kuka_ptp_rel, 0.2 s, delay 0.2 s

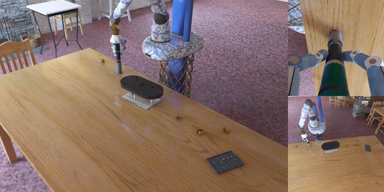R joints -19 33 -48 131 45 36 -34, 376 -127 153, 0 2 -100, 86 -50 -1, 22, tips 0 -23 146, 16 11 146, -13 8 146. Torso joints 585. Base. Camera 1458 1300 933, -58 -61 -54, -73 69 0

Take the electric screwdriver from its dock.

PTP_REL {A1 -4.27, A2 -3.63, A3 -4.88, A4 -0.82, A5 -5.76, A6 3.47, A7 4.85}
GRIP(20.2)
